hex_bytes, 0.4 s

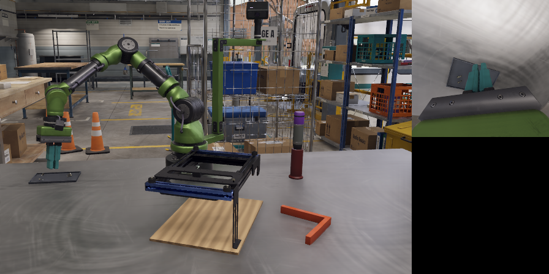R -487 366 1200, -7 98 -16, -76 -16 -63, 6. Camera 431, 0 22 97, 100 0 0

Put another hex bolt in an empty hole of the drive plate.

9BA8006DB6EC6A14D7FFF
